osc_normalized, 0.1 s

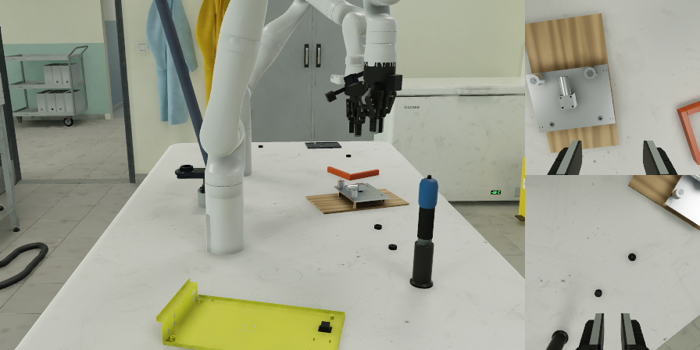R 432 -256 1054, 0 0 -100, 70 72 0, 14. L 435 89 974, -1 0 -100, -15 99 1, 50. Camera 166 -1569 1303, -1 96 -28, 100 1 -1

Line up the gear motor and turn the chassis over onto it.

[-0.007, -0.090, -0.024, 0.003, 0.002, -0.193, 0.67, 0.012, -0.085, -0.098, 0.002, 0.003, 0.042, -0.18]
